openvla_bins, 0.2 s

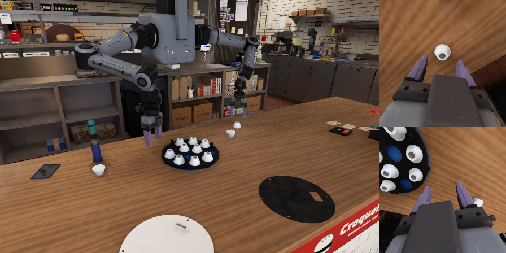R -163 60 1029, 0 93 38, -47 34 -82, 63. L 319 -76 1517, 0 93 38, -91 -16 39, 72. Base. Camera 597, 0 -92 -38

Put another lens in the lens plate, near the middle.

128 128 128 128 128 128 170 128 140 134 128 128 128 194 128 128 128
